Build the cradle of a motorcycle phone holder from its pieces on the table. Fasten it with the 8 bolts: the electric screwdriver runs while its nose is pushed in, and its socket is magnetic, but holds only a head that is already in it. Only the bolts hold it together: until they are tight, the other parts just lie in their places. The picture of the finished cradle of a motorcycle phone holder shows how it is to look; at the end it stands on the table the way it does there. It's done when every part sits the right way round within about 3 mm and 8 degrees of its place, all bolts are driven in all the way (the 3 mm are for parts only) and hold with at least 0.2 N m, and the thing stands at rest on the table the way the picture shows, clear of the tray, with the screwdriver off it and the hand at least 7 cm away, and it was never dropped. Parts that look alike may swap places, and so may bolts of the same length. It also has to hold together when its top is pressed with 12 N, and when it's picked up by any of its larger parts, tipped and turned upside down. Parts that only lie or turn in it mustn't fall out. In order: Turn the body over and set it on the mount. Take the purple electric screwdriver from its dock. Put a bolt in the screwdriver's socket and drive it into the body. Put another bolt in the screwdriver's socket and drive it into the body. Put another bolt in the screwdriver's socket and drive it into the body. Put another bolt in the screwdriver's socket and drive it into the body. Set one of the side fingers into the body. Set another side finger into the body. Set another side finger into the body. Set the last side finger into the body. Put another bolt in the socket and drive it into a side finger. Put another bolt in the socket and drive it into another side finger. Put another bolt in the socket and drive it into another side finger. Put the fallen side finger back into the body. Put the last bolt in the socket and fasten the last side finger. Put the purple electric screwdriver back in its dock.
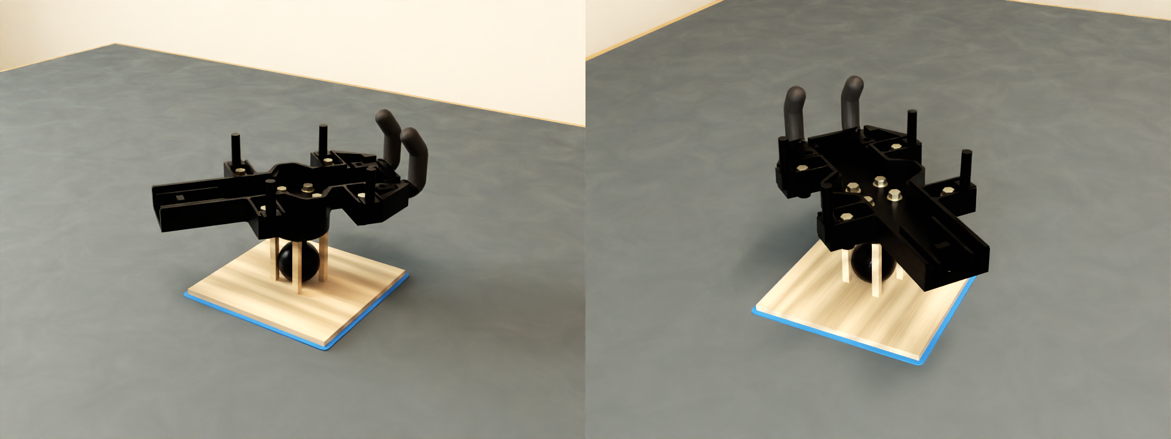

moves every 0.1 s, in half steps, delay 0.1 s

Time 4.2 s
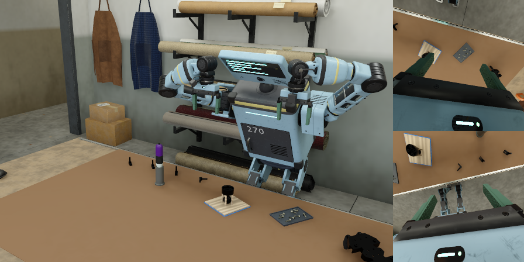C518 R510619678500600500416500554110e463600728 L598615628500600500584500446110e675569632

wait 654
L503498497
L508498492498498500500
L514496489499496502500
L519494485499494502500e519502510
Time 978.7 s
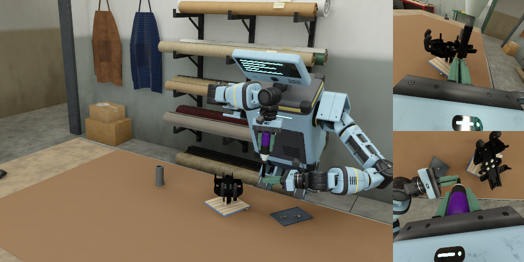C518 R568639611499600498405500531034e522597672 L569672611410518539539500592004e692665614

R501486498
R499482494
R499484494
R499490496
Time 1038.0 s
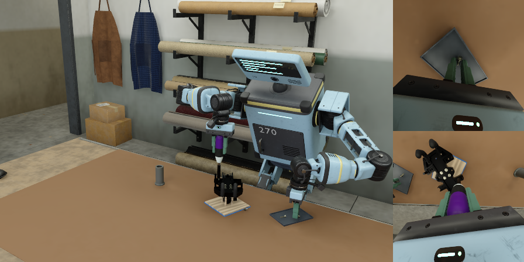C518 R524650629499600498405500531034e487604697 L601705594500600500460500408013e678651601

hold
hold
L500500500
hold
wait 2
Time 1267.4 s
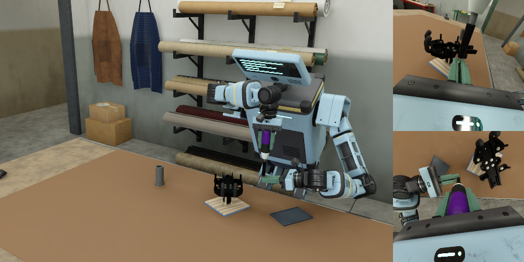C518 R569638611499600498405500531034e522597672 L568672611410519538539500592004e680687629

R500508500
R500508502
R500510502
hold
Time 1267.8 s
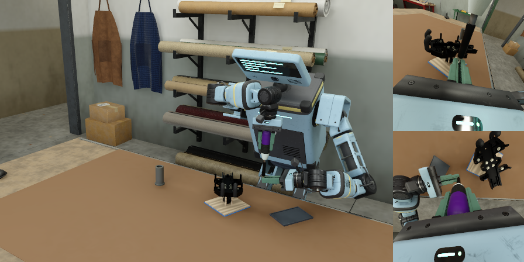C518 R569638611499600497405500531034e522597672 L568672611410520538539499592004e680687629

hold
hold
hold
hold
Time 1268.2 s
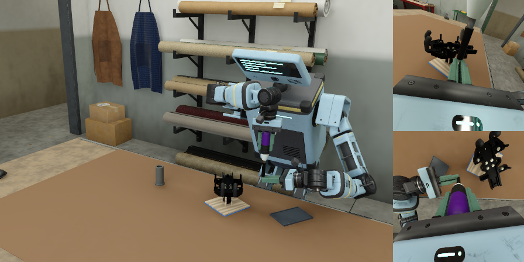C518 R568639611499600497405500531034e521597672 L568672611410519539539500592004e679687629

hold
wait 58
L500498500500500502515
R502500500 L500498500500500502514
R502496500
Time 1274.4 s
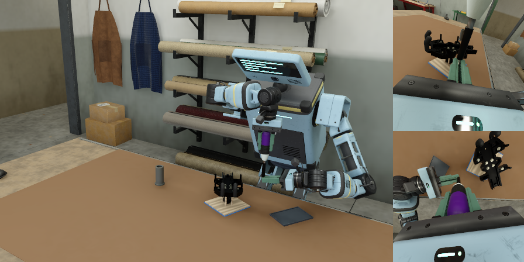C518 R569639611499600498405500531034e521597672 L568672611409518538539500592010e680687629

R500494500
hold
L514500497
R500496500 L531496491500500498540
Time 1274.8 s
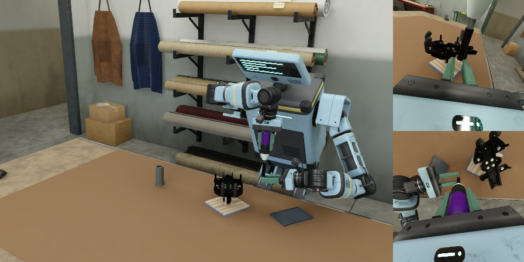C518 R569639611500600498405500531034e522597672 L568671611409518539539500592018e679687629

R493482506 L544488488500500500540
R482464512 L549480489500500500540
R461456527e467472526 L543480492500500500540
R440458545 L536482496500500500531
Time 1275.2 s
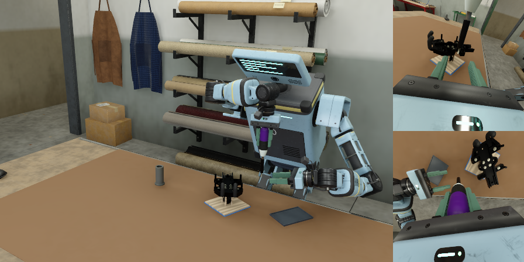C518 R566634613500600498405500530034e520596673 L578668608409518538539500592056e686685629

R426480554 L522490497
R420512555
R431540547 L500500500
R448554534
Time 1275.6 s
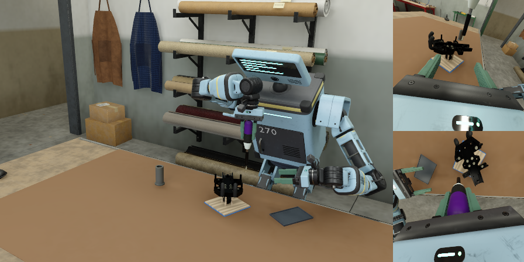C518 R550633624500600497405500531034e505594683 L581666608409518538539500592080e690683630

R472552523
R488544511
R497532503e493510504
R499520502
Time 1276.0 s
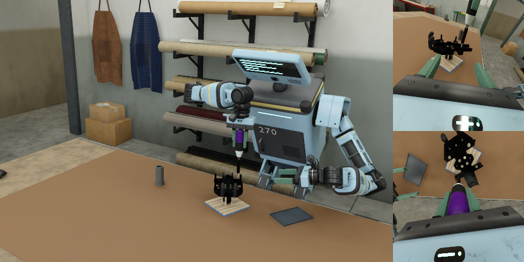C518 R545644628500600498405500530034e496600688 L581666608409518538539500592080e690683630

R500510500
R500508500
hold
R500500500
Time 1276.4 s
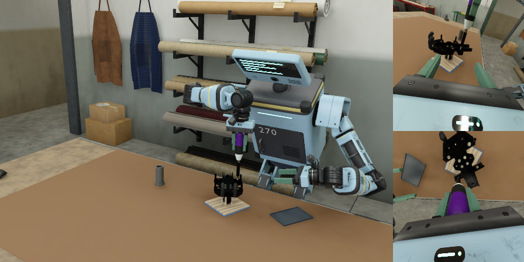C518 R544647628500600498405500531034e496601688 L581666608409518538539500592080e690683630

hold
hold
hold
hold
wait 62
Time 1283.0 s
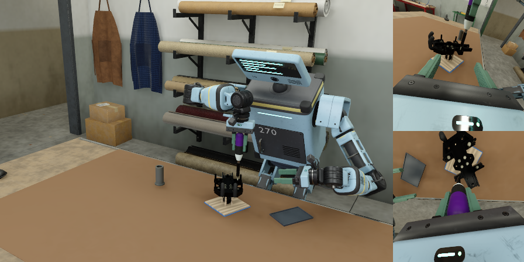C518 R544647628500600498405500531034e496602688 L581666608409518538539500592080e690683630

hold
hold
hold
hold
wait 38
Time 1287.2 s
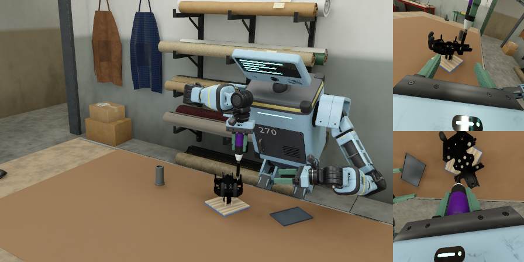C518 R544647628500600498405500531034e496602688 L581666608409518538539500592080e690683630

hold
hold
hold
hold
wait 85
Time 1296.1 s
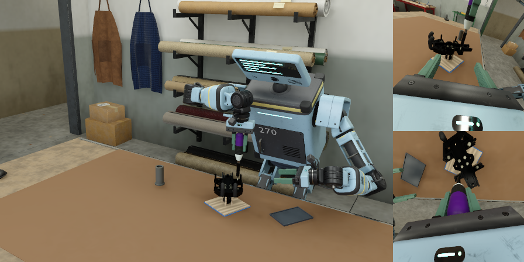C518 R544647628500600498405500531034e496602688 L581666608409518538539500592080e690683630

hold
hold
hold
hold
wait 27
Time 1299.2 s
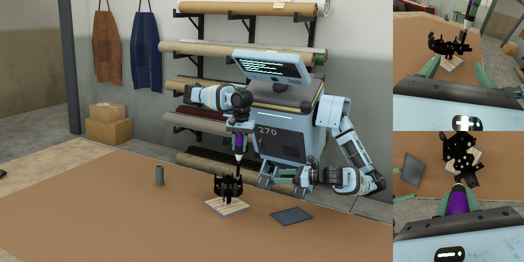C518 R544647628500600498405500531034e496602688 L581666608409518538539500592080e690683630

hold
hold
hold
hold
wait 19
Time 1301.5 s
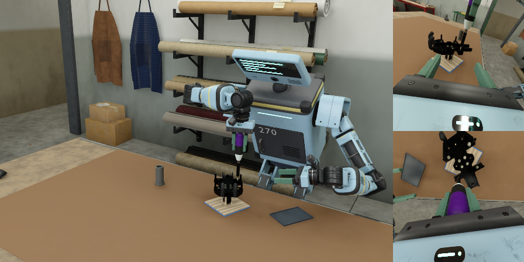C518 R544647628500600498405500531034e496602688 L581666608409518538539500592080e690683630

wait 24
R500500502
R499504502
R499506502
R498506500
R500506500
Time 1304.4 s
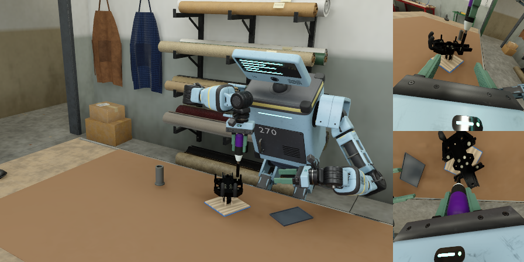C518 R544648629499600498405500531034e495602689 L581666608409518538539500592080e690683630

R500506500
hold
R500500500
hold
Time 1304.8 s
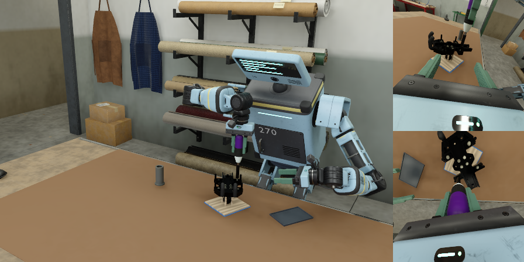C518 R544649629499600498405500531034e495603689 L581666608409518538539500592080e690683630

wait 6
R502502500
R502506500
R502508501
R500508502
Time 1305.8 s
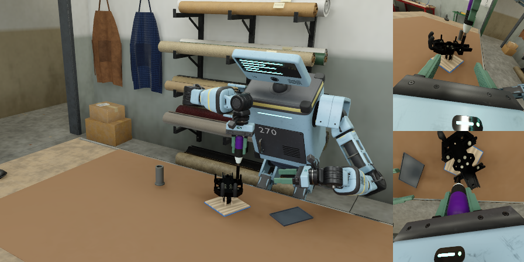C518 R544650629499600498405500531034e495603688 L581666608409518538539500592080e690683630

R498510500
R500510500
R500514500
R500516500
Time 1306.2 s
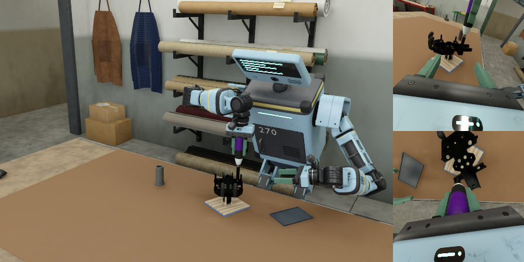C518 R544652629500600497405500531034e495604688 L581666608409518538539500592080e690683630

R500514498
hold
hold
R500512500
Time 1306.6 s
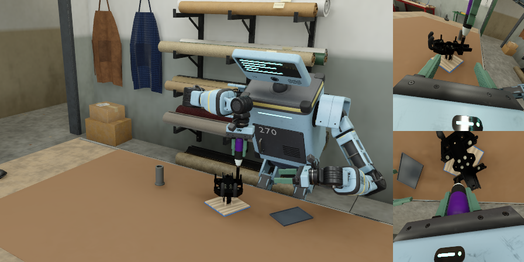C518 R544653629499600497405500531034e495605688 L581666608409518538539500592080e690683630

hold
hold
R500512500
hold
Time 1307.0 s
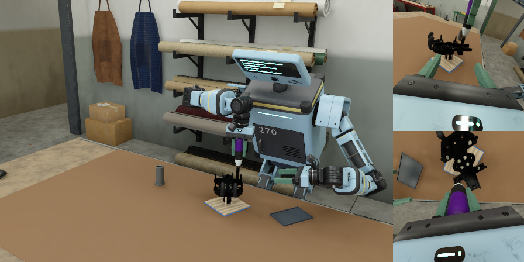C518 R544653629499600497405500531034e495605688 L581666608409518538539500592080e690683630

hold
R500512500
hold
hold
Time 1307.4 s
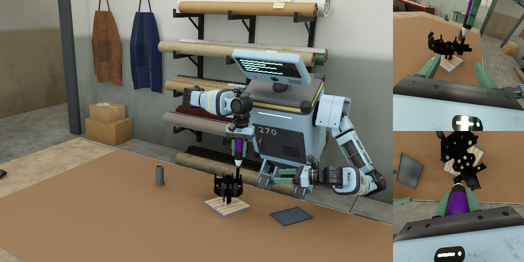C518 R544653629499600497405500531034e495605688 L581666608409518538539500592080e690683630

R500512500
hold
R500512502
hold
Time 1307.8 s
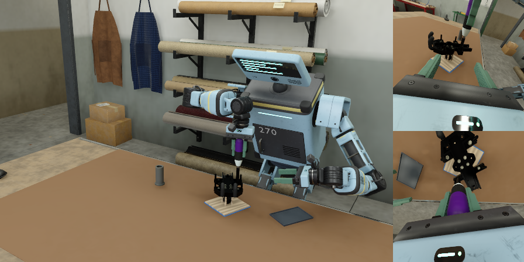C518 R544653629499600497405500531034e495605688 L581666608409518538539500592080e690683630

hold
hold
hold
R500510500
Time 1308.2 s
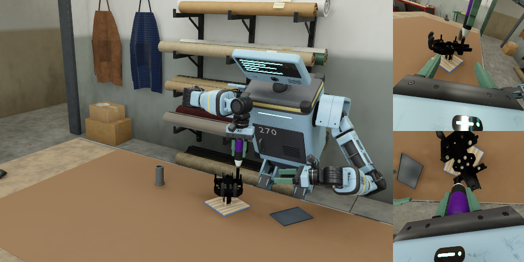C518 R544653629499600497405500530034e494605688 L581666608409518538539500592080e690683630

hold
hold
hold
hold
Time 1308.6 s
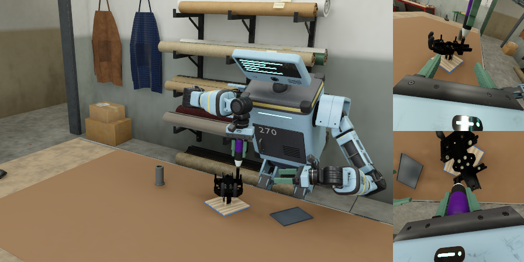C518 R544654629499600497405500531034e494605688 L581666608409518538539500592080e690683630

hold
hold
hold
hold
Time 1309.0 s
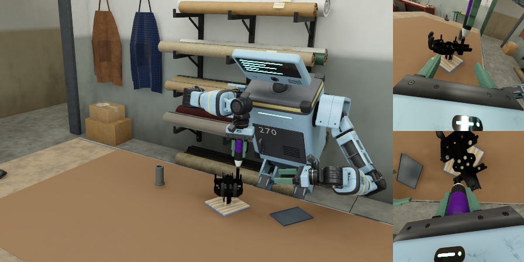C518 R544654629499600497405500531034e494605688 L581666608409518538539500592080e690683630

hold
hold
hold
hold
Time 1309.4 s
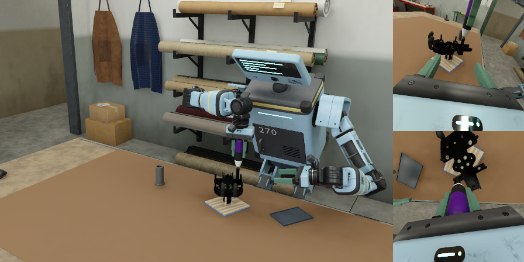C518 R544654629499600497405500530034e494605688 L581666608409518538539500592080e690683630

hold
hold
hold
hold
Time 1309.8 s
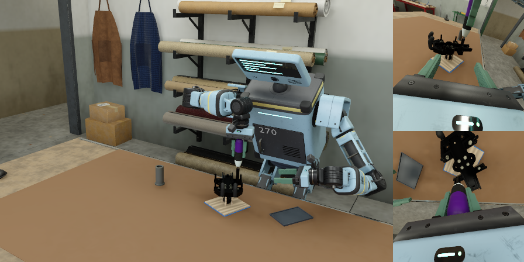C518 R544654629499600497405500531034e494605688 L581666608409518538539500592080e690683630

hold
hold
hold
hold
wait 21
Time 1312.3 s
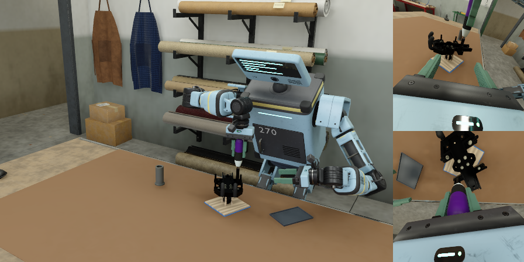C518 R544654629499600497405500531034e494605688 L581666608409518538539500592080e690683630

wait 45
R500504500
R500496500
R502490501
R502488501
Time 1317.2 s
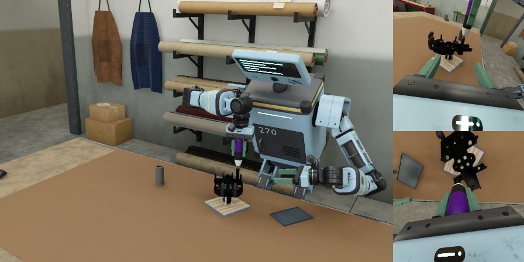C518 R544653628499600497405500531034e494605688 L581666608409518538539500592080e690683630

R500476502
R500466502
R481468508500504500500
R446478523500512500500
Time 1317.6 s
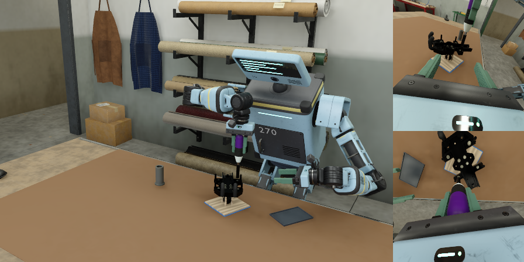C518 R544648629499600497405500531034e495603688 L581666608409518538539500592080e690683629

R416490536500516500500e452496558
R405496540500518500500
R405500540500520500500
R407504540502520500500
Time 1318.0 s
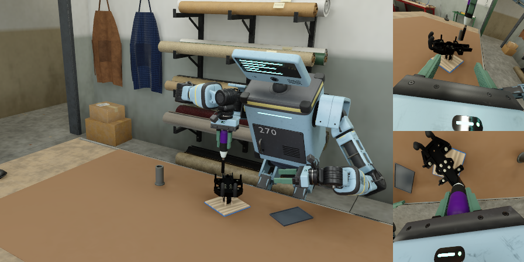C518 R526646636499600497409500542034e486603700 L581666608409518538539500592080e690683630

R405506542502520500500e461508571
R399506544500520500500
R400504546500518500500
R400502548500518502500
